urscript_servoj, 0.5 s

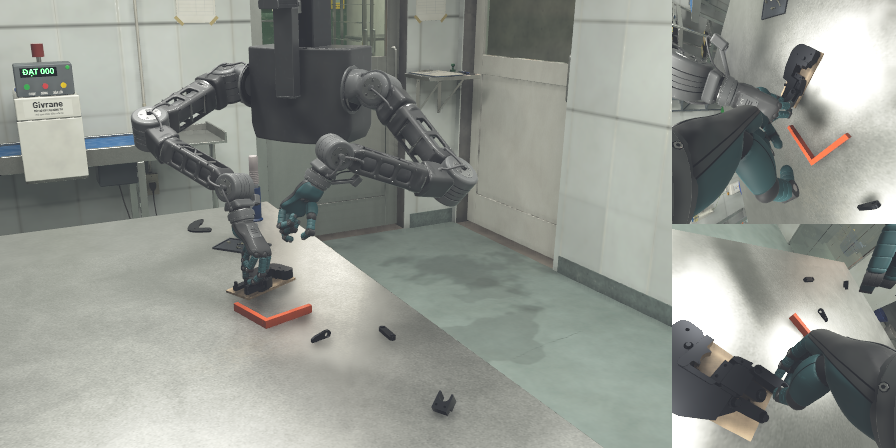R joints 75 11 -103 88 64 -50 6, 465 96 55, 11 -25 -96, 23 95 -23, 11, tips 15 34 124, 24 60 125, 6 59 125, -10 43 56. L joints 16 49 -18 122 63 -78 -80, 493 248 177, 61 17 -78, 19 92 35, 16, tips 18 -25 107, 17 -69 107, 7 -43 74, -10 -40 66. Torso joints 350. Base. Camera 1796 1047 700, -84 -45 -30, -47 88 -1
servoj([1.3134, 0.1972, -1.8028, 1.5399, 1.1144, -0.8777, 0.1016]) # right
rq_move(227) # right
set_thumb([0.015, 0.034, 0.124]) # right
set_index([0.024, 0.060, 0.125]) # right
set_middle([0.006, 0.059, 0.125]) # right
set_ring([-0.010, 0.043, 0.056]) # right
servoj([0.2769, 0.8629, -0.3127, 2.1284, 1.0946, -1.3617, -1.4044]) # left
rq_move(211) # left
set_thumb([0.018, -0.025, 0.107]) # left
set_index([0.017, -0.069, 0.107]) # left
set_middle([0.007, -0.043, 0.074]) # left
set_ring([-0.010, -0.040, 0.066]) # left
set_torso([0.350])
set_base([0.000, 0.000, 0.0000])

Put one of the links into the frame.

servoj([1.2573, 0.3279, -1.7898, 1.6458, 0.9877, -0.6748, 0.1288]) # right
rq_move(255) # right
set_thumb([0.017, 0.049, 0.119]) # right
set_index([0.023, 0.053, 0.123]) # right
set_middle([0.006, 0.051, 0.122]) # right
servoj([0.2758, 0.8630, -0.3127, 2.1285, 1.0943, -1.3611, -1.4045]) # left
set_middle([0.007, -0.043, 0.075]) # left
set_ring([-0.010, -0.041, 0.066]) # left
